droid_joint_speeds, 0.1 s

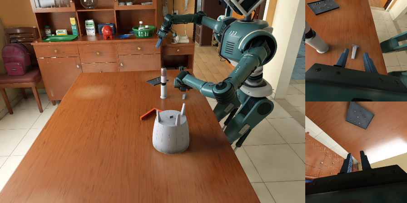R joints 110 70 -102 106 -101 79 -126, 510 -381 270, 40 -12 -91, 29 96 0, 25. L joints 56 40 -79 107 -82 52 -52, 365 1 89, -17 -72 -68, -97 23 0, 44. Torso joints 378. Base. Camera 595 1305 716, -2 -88 -48, -100 3 -3

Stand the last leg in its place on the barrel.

[0.00, 0.00, 0.00, 0.00, 0.00, 0.00, 0.00, 0.78, -0.44, -0.01, 0.24, -0.30, 0.57, -0.08, -0.86, 0.60, 0.000, 0.000, 0.000, 0.00]
